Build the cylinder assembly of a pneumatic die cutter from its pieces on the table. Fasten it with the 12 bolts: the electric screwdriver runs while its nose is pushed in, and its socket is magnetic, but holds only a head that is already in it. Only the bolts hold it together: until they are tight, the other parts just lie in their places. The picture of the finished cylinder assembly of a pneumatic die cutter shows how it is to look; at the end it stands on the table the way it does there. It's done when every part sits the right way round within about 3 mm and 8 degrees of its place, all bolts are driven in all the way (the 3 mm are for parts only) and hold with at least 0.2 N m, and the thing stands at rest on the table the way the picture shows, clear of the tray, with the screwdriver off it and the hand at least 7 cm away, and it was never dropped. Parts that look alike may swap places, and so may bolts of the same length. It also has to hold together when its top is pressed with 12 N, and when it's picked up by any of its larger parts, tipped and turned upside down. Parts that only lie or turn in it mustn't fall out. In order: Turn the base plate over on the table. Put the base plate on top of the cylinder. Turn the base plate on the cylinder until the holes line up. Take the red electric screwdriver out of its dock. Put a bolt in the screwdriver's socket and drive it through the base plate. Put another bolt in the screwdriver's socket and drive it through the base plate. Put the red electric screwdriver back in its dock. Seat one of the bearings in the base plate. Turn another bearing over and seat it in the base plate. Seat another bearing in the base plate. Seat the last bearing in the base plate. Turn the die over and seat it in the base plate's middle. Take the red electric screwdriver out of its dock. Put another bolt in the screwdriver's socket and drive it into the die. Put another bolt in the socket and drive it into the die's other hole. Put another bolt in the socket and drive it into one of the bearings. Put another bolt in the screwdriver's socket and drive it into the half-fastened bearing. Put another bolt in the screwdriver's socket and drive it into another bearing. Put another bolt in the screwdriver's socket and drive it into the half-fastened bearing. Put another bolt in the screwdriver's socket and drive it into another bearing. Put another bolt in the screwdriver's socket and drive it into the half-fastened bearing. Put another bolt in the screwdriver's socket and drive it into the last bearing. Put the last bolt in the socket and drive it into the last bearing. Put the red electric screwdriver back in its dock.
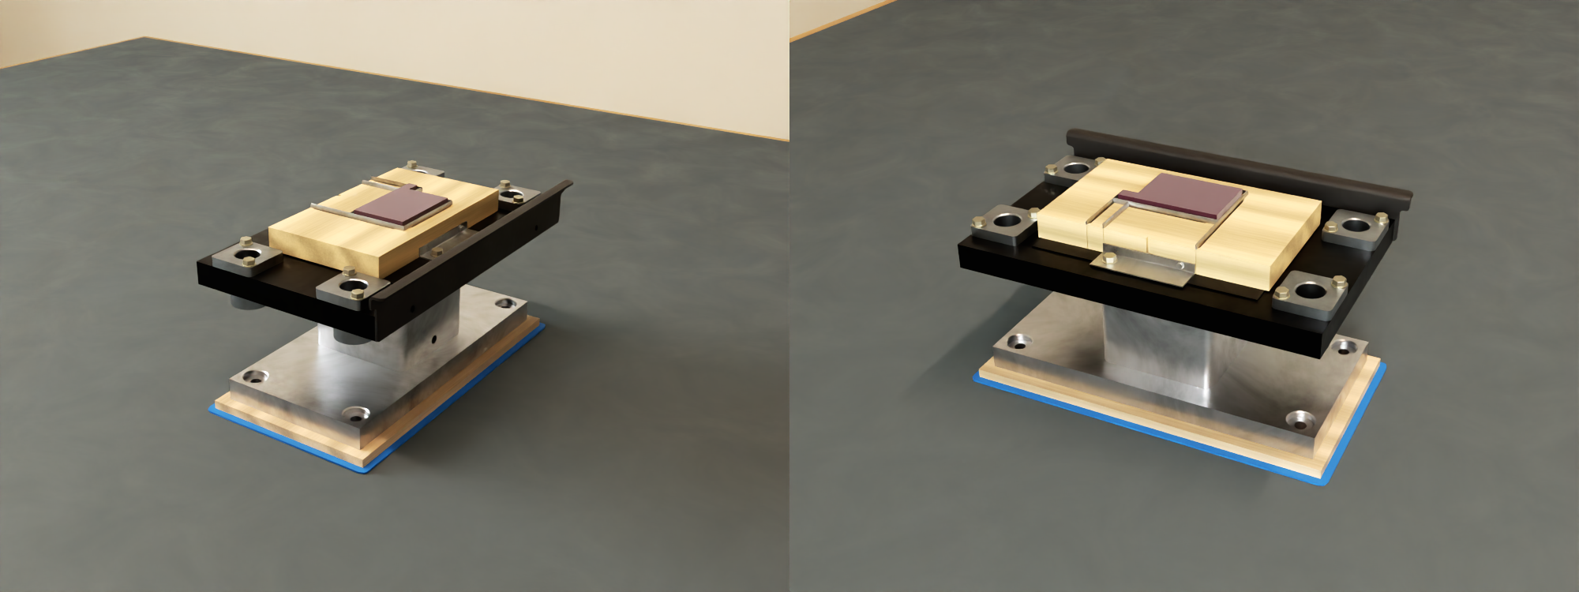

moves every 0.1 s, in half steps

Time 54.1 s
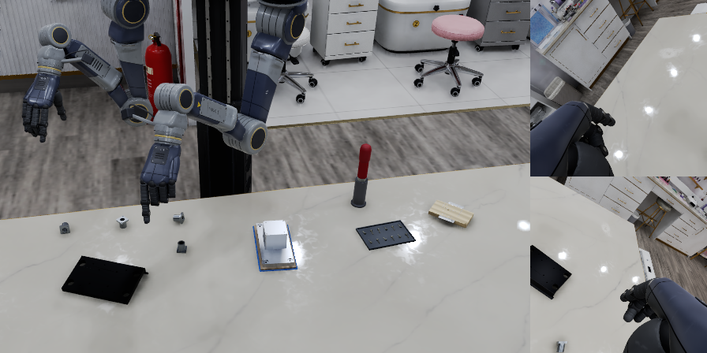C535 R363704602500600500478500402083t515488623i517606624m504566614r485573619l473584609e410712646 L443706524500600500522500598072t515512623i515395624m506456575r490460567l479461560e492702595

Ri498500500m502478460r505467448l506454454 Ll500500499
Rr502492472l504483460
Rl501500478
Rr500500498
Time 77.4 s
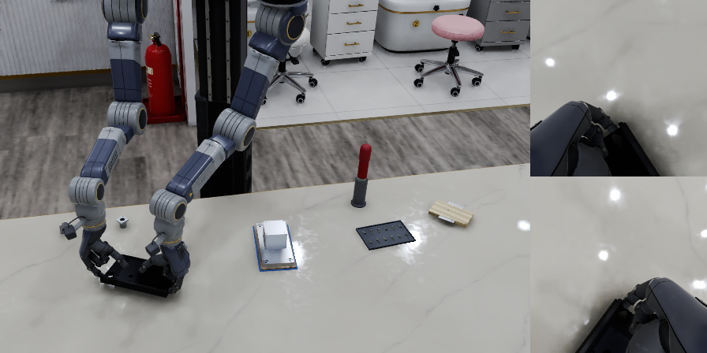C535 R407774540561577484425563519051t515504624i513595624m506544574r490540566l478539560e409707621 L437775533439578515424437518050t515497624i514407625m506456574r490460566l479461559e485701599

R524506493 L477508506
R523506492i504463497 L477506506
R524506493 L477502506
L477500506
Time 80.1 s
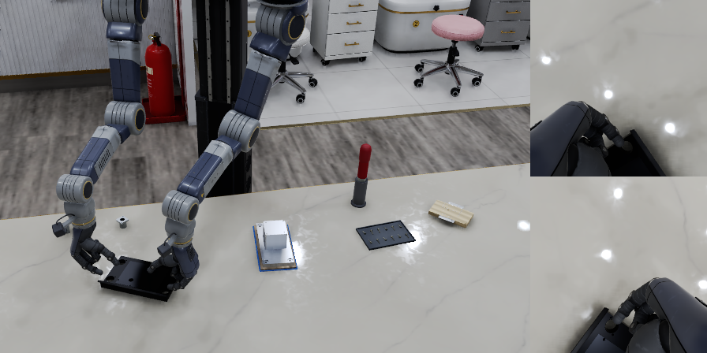C535 R401771541564575484427566518038t515504624i517570625m506544574r490540566l478539560e408707621 L443772531436575515427434518038t515496624i517430625m506456574r490460566l479461559e487702600

R487448507i498520501 L511450497i498481500
R490452507i499516500 L507452499i499484500
R492464506 L507460499
R494478503i500503499 L506476500
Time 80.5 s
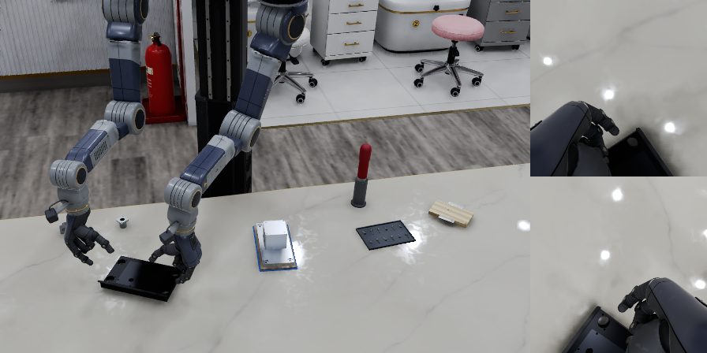C535 R399762542564575484427566518047t515504624i515589626m506544574r490540566l478539560e408707622 L445762530436575515427434518048t515497624i515411625m506456574r490460566l479461559e488703601

L503490500
Ri500501500
hold
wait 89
Li500499500
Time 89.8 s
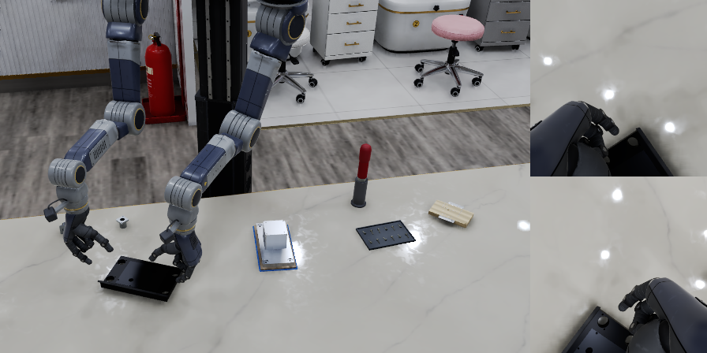C535 R399762542564575484427566518048t515504624i515590626m506544574r490540566l478539560e407707622 L445762530436575516427434518048t515497624i515411625m506456574r490460566l479461559e488703600

Lt500504500i501495500m499499511r500501505l500501501
Lt500509500i503490500m499491531r499499525l501502515
Lt500513500i505489500m498462547r497473550l499490538
Lt500512499i505490499m499441538r496446550l494458546
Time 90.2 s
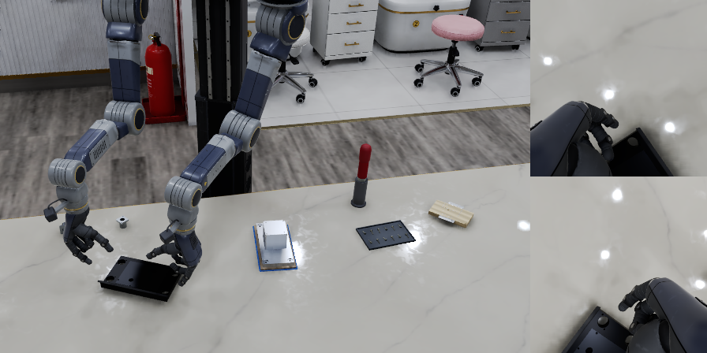C535 R399762542564575484427566518048t515504624i515590626m506544574r490540566l478539560e407707622 L445762530436575516427434518076t515508624i519399625m505435617r488449607l479459588e488703600

Li502494499m499448518r498437528l492436527
Li501497499m500475501r500464506
Lm500491499r501482498l499477495
Lr500492498l500491496
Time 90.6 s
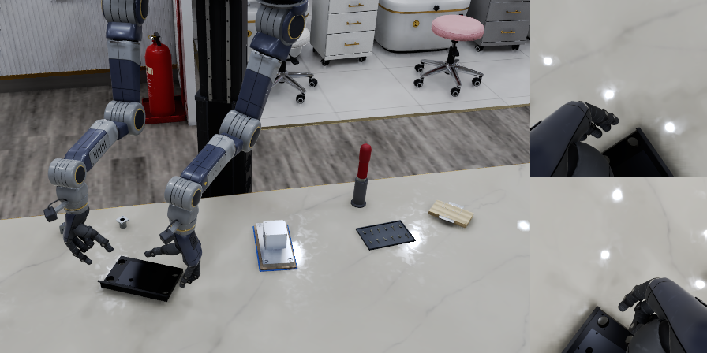C535 R399762542564575484427566518048t515504624i515590626m506544574r490540566l478539560e407707622 L445762530436575516427434518096t515512623i521396625m504395625r488397622l472400605e488703600

Lr500494499l500495497
Rt500499500i500501500m500500501
Rt500496500i501505500m499501513r499500504l501499501
Rt500490500i504510500m498512534r499503528l501498516
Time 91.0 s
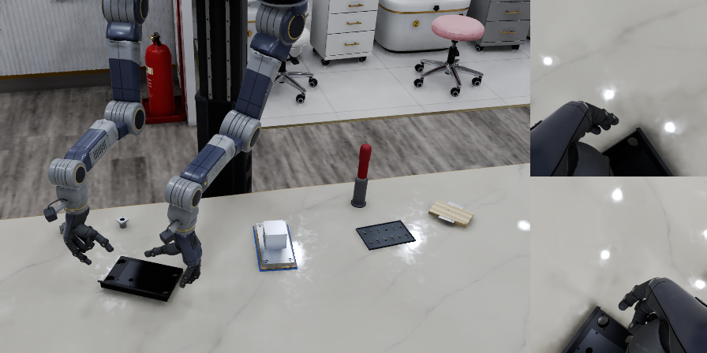C535 R399762542564575484427566518052t515501624i516593626m506543583r490539568l479538561e407707622 L445762530436575516427434518096t515512623i521396625m504394625r487393622l472396602e488703600

Rt500486499i505512499m498542546r497530552l499512540
Rt501488499m499554535r497561549l493544546
Ri502506499m500544515r497561526l493563525
Rm500526502r501533504l495547504
